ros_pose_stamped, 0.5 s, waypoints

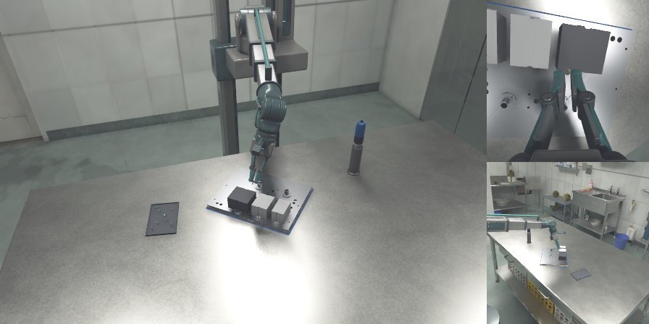R 759 -215 111, 17 -32 -93, -51 -84 19, 6. Base. Camera 1682 -464 831, -80 19 -57, 25 97 -4
pose: {position: {x: 0.7589, y: -0.2150, z: 0.1108}, orientation: {x: 0.950, y: -0.251, z: 0.126, w: 0.134}}
gripper: {position: 0.0061}
base: {forward: 0.0000, left: 0.0000, turn_left: 0.000}

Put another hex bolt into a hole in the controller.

pose: {position: {x: 0.7754, y: -0.1676, z: 0.0548}, orientation: {x: 0.923, y: -0.349, z: 0.152, w: 0.058}}
gripper: {position: 0.0035}
base: {forward: 0.0000, left: 0.0004, turn_left: 0.000}
